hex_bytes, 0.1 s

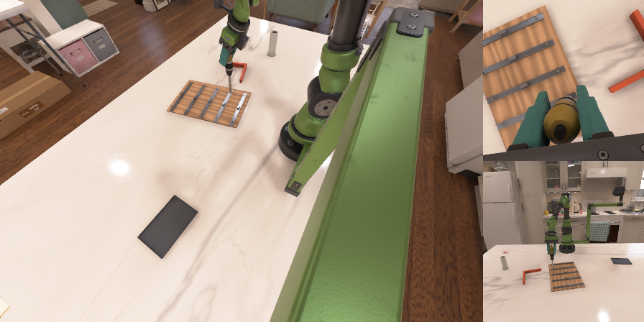R -58 372 661, -35 91 20, 51 0 86, 33. Camera 530, 0 87 50, 100 0 0

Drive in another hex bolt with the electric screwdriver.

7FF8057F9800800800C2D
